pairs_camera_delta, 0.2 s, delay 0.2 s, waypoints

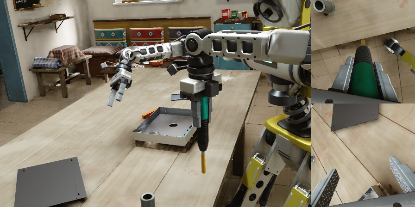R -167 -11 1390, -22 90 -36, -47 23 85, 84. L 124 45 910, 7 94 35, 74 -28 61, 31. Base. Camera 647, -7 -94 -34

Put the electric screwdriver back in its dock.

R: position x=-29 y=+8 z=-5 rotation rx=-9.9 ry=+13.6 rz=+3.6 grip=+11 | L: position x=-1 y=-1 z=+0 grip=-31 | base forward=-1 left=+0 turn_left=+0.0
